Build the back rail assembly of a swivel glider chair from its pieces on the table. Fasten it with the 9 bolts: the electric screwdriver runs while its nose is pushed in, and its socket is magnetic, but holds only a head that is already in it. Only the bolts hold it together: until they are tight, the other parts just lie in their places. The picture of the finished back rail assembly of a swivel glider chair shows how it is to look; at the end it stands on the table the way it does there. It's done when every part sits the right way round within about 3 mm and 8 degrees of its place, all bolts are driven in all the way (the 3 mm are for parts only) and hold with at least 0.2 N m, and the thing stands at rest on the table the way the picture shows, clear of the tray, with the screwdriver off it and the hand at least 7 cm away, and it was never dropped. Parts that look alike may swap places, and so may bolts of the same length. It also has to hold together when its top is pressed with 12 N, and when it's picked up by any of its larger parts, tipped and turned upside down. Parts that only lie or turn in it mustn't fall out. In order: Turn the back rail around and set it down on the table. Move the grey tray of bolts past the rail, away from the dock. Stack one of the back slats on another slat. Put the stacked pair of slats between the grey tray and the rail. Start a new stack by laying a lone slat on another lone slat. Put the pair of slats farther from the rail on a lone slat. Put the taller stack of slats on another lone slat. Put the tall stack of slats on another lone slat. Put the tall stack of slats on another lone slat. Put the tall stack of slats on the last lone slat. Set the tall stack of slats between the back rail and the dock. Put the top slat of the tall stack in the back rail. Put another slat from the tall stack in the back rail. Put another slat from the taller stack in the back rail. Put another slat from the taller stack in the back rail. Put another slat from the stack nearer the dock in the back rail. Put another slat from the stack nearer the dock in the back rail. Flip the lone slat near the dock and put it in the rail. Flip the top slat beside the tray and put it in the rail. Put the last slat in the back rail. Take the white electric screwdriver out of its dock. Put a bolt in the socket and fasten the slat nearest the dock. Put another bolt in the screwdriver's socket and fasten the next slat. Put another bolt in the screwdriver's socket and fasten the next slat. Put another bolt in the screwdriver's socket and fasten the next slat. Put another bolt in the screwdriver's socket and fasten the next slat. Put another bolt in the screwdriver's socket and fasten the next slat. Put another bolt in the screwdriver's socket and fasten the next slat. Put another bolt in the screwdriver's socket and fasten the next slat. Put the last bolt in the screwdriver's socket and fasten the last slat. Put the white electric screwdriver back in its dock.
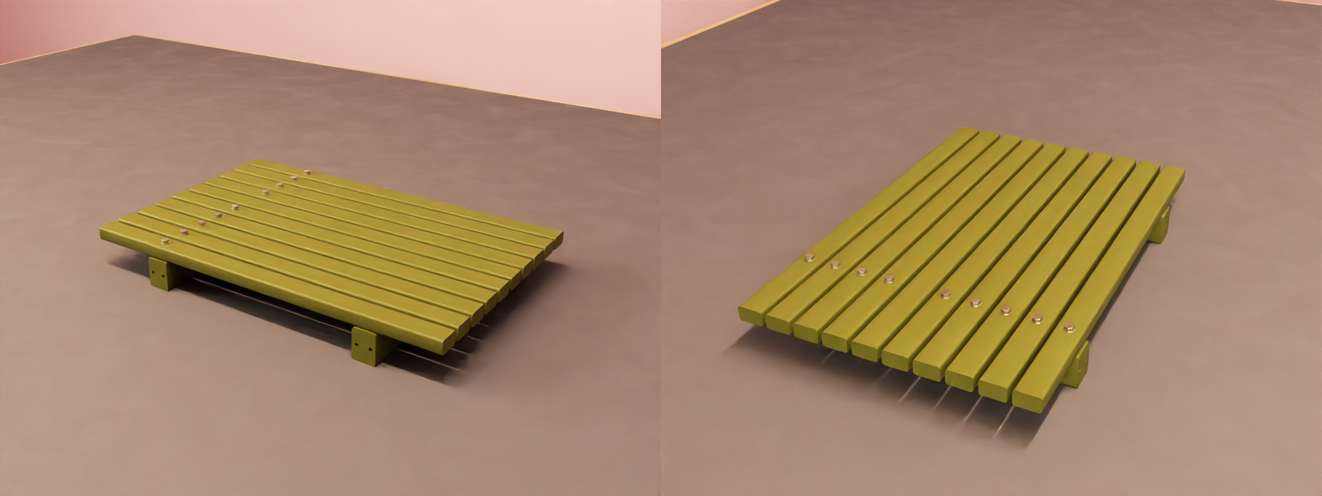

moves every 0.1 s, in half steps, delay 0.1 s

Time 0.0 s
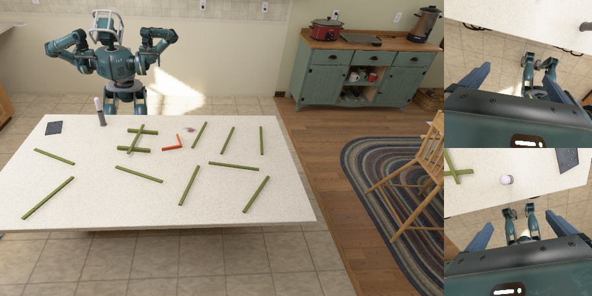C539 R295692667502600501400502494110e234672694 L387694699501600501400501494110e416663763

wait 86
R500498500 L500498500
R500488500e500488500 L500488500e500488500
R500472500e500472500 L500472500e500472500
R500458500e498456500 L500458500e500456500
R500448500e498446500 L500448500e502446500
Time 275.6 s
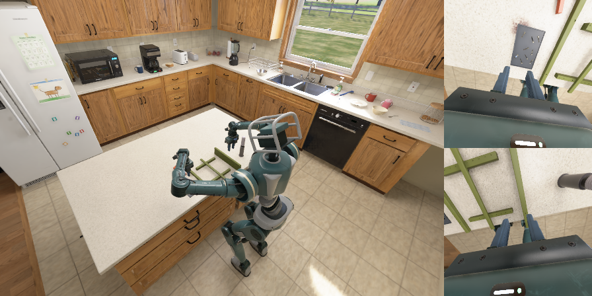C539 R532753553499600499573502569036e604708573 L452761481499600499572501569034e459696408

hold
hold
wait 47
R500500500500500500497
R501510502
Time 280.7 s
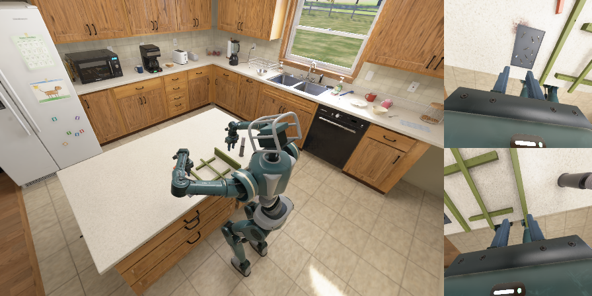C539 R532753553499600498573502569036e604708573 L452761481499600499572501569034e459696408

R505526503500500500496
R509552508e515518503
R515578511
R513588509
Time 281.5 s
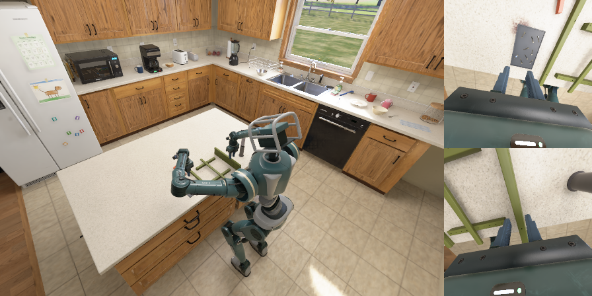C539 R536778556499600498573502569030e608719573 L452761481499600499572502569034e459695408

R499518498
R500510500
R500506500
hold
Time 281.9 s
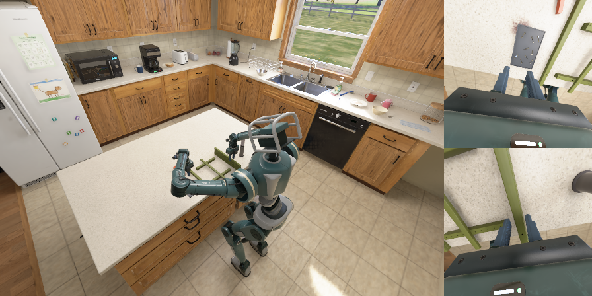C539 R535782556499600498573502569030e608721573 L452761481499600499572501569034e459695408

R500500500
R500500500500500500470
hold
hold
hold
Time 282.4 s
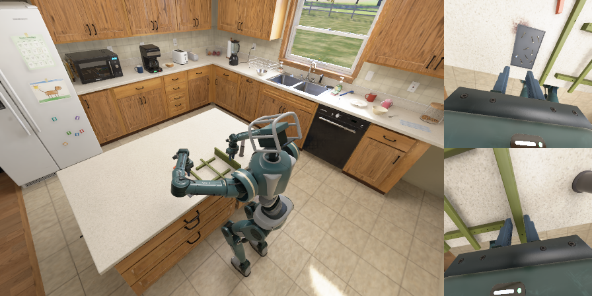C539 R535782556499600498573502569021e608721573 L452761481499600499572501569034e459695408

hold
hold
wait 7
R500498500
R500490500
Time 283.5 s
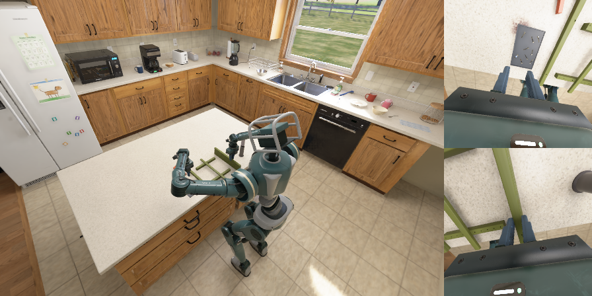C539 R535782556499600498573502569017e608721573 L452761481499600499572501569034e459695408

R496480498e495484504
R485464492 Le502500499
R467454481
R443460467
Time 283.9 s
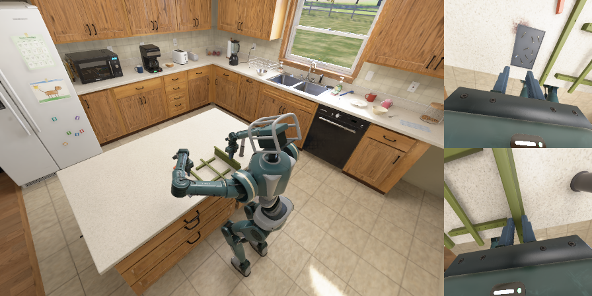C539 R533776554499600498573502569017e607719573 L452761481499600499572502569034e459696408

R427476455
R417478450
R423480453
R443486465
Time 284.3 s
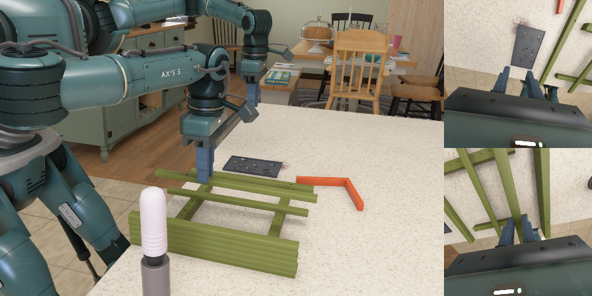C521 R499580425499600502471502404017e447525367 L524570512500600502471502404034e482505572

R520492539
R510496518
R503498504500498498500
hold
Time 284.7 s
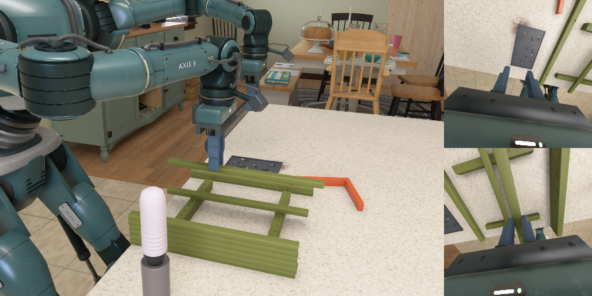C521 R503578432500600502471502404017e453525376 L524570512500600502471502404034e482505572

hold
R500500500
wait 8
R500502502
R496516511500500502500
R490536520
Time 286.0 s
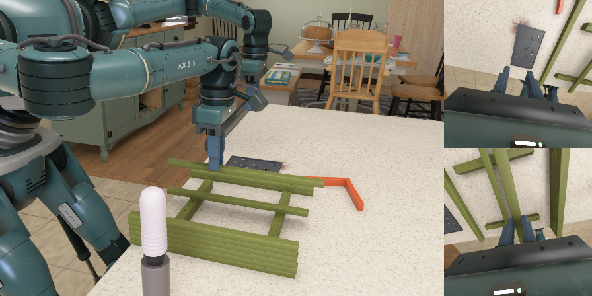C521 R503578432500600502471502404017e453525376 L524570512500600502471501404034e482505572

R486558531503500504500
R483574538503500505500e507536523
R485574529
R493558518
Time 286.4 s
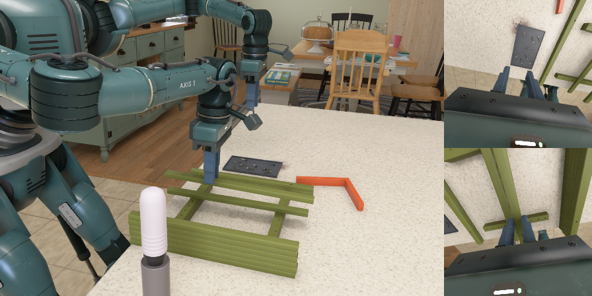C521 R500590438496600503471502404017e455531380 L524570512500600502471502404034e482504572

R497540507
R498522502
R500510502500500500500
R500504502500500502500
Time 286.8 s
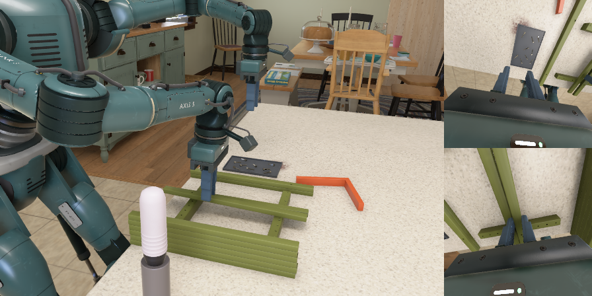C521 R499600440496600503471502404017e454536382 L524570512500600502471502404034e482504572

R498502498
hold
R497500496
R497500495501500504500
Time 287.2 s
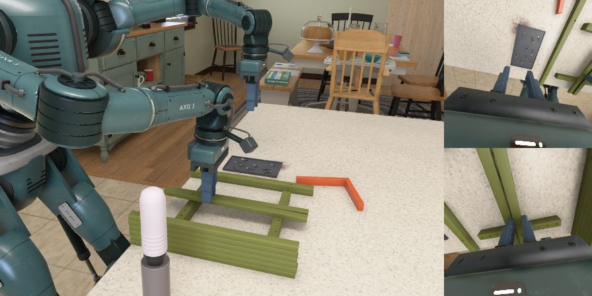C521 R499600440497600503471502404017e454536382 L524570512500600502471502404034e482504572

hold
hold
R501502504
R502502508
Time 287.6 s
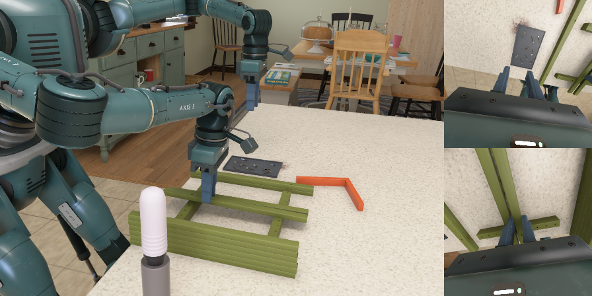C521 R499600440496600504472502404017e454536381 L524570512500600502471501404034e482504572

R501500506
hold
R502500498502498502500
R501500494
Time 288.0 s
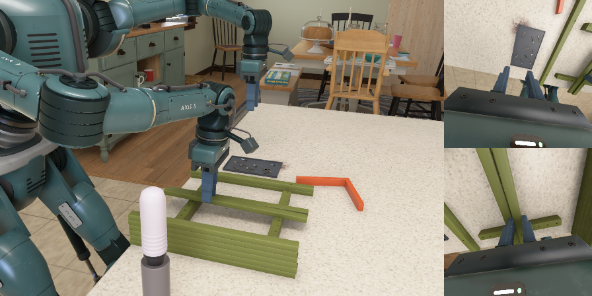C521 R499600441495600503470502405017e455537382 L524570512500600502471502404034e482504572

R499500494
R501500496500500502500
R502500502
R503502505
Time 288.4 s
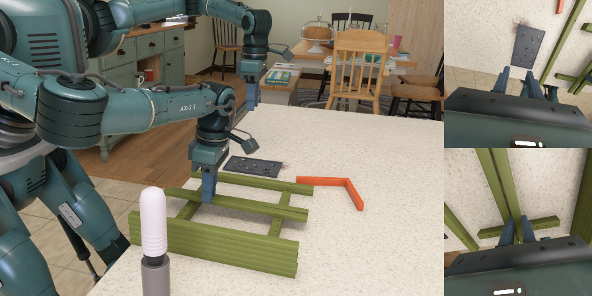C521 R499600440495600504472503404017e454537382 L524570512500600502471501404034e482504572

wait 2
R500500500
hold
R498500500
R498500500500500502515
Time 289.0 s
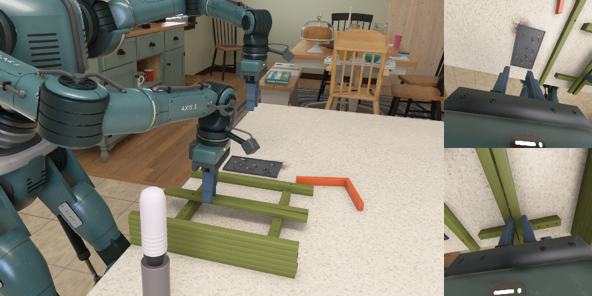C521 R499600440494600504471502404017e455537382 L524570512500600502471502404034e482504572

R500500500500500502504
hold
hold
hold
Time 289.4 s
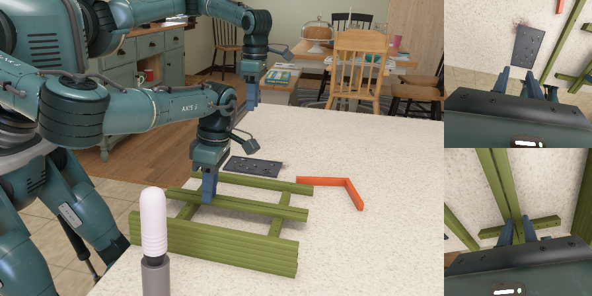C521 R499600440494600504471502404021e455537382 L524570512500600502471501404034e482504572

hold
R500500500500500500503
R500496500
R502488500500500498527
R511472494496500491500
R520456490495500483534
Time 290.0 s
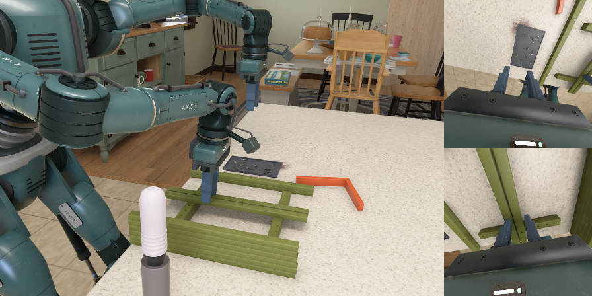C521 R499599440494600504471502404032e455536382 L524570512500600502471501404034e482504572

R532444486492500471500e500458482
R537440482489500465500
R531450484490500471500
R520468488494500481500
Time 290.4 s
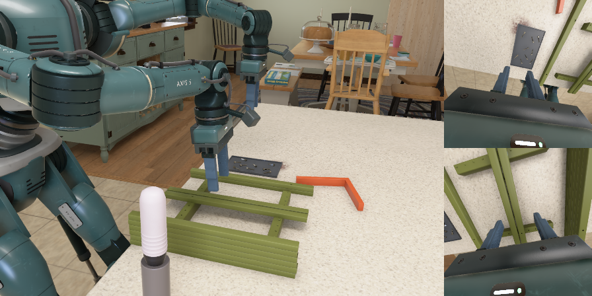C521 R506588437514599498471502404066e455528379 L524570512500600502471501404034e482505572

R511486492498500490500
hold
hold
hold
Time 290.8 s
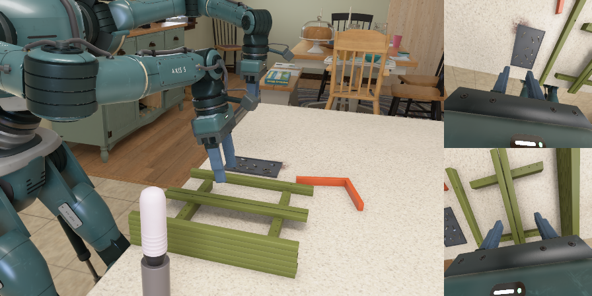C521 R508583435523597496472502404066e454526377 L524570512500600502471501404034e482505572

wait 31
R500500500500500500491
R495494495
R489488484501500504484
R479476467502500508500
R468464449503502514492
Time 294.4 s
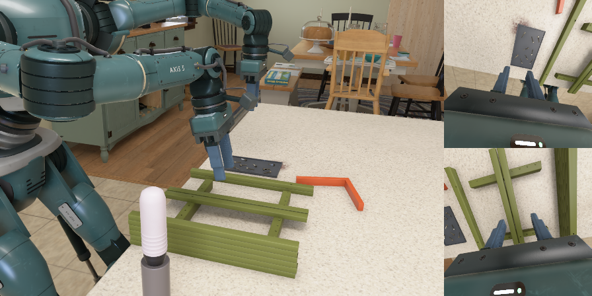C521 R507582434522598496472502404049e453525375 L524570512500600502471501404034e482505572

R460456441505502515500
R459454437505500517495e461474449
R457454437505500517500
R455456440505500517500
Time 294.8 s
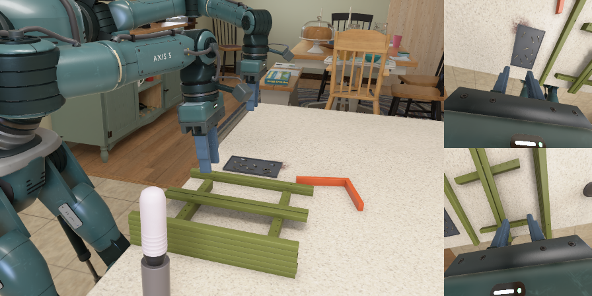C521 R499573421511599499471502404036e446521365 L524570512500600502471501404034e482505572

R461462449503500514500
R475476464502500510500
R488486482501500506500
hold
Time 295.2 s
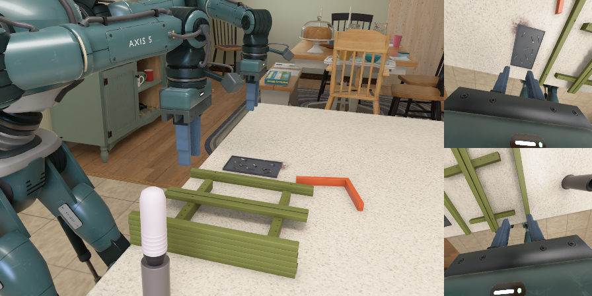C521 R491565411502600502471502404036e438518357 L524570512500600502471501404034e482506572

R500500498
hold
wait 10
R500500500500500500497
R497514496500500500507
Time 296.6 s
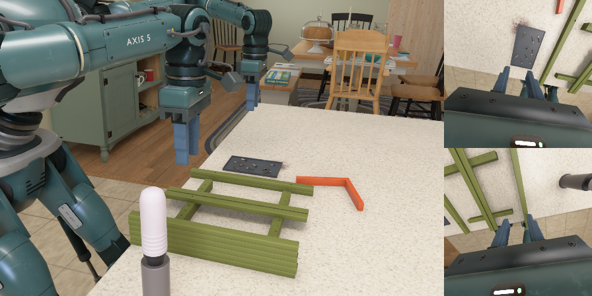C521 R491565410500600502471502404036e438518357 L524570512500600502471501404034e482506572

R497532495
R494560489500500502497
R491584485
R489594486
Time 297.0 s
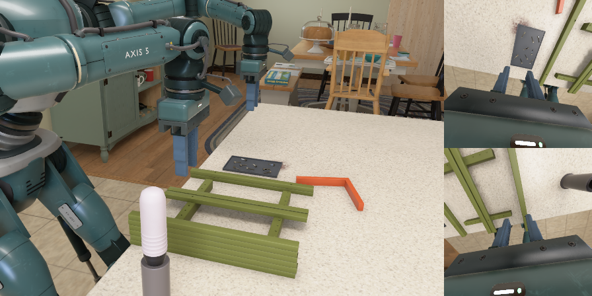C521 R490572408500600502471502404030e437521356 L524570512500600502471501404034e482506572

R491590485
R494568491
R497548496e498514500
R500528500
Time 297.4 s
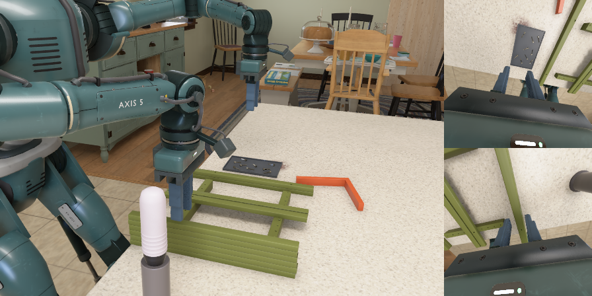C521 R488591405499600502471502404030e434530354 L524570512500600502471501404034e482506572

R502512500
R500506500
hold
hold
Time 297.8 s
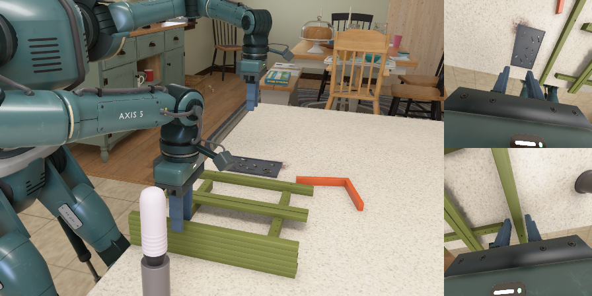C521 R488595405500600502471502404030e434531355 L524570512500600502471501404034e482506572

R500500500500500500470
hold
hold
hold
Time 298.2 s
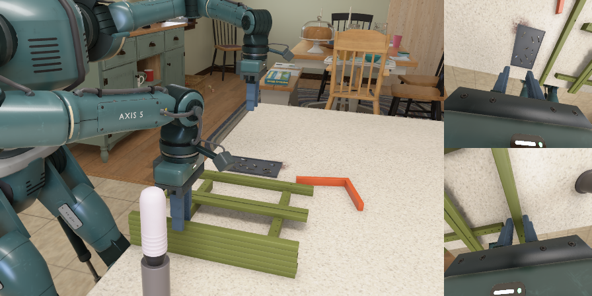C521 R488595405500600502471502404018e434531355 L524570512500600502471501404034e482506572

hold
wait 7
R498494500
R498486502
R506470511
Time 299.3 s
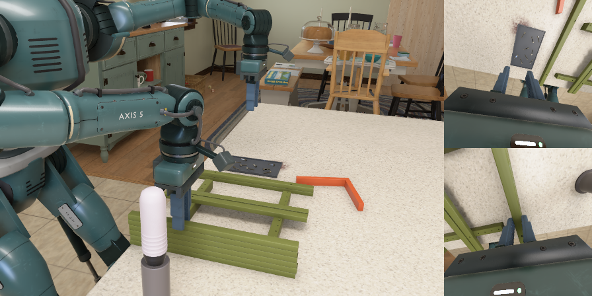C521 R488595405500600502471502404017e434531355 L524570512500600502471501404034e482506572

R514454522
R527452542
R536458558
R542466569
